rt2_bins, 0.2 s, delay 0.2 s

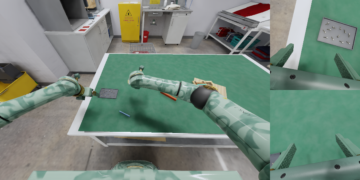R 625 -20 104, 64 -4 -77, -8 -100 -1, 100. L 521 303 95, 44 -1 -90, -3 -100 0, 102. Base. Head 0 50. Camera 155 0 580, 65 0 -76, 0 -100 0

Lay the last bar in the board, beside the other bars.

0 91 136 122 136 175 114 0 128 128 128 128 128 128 18 128 128 128 128 128
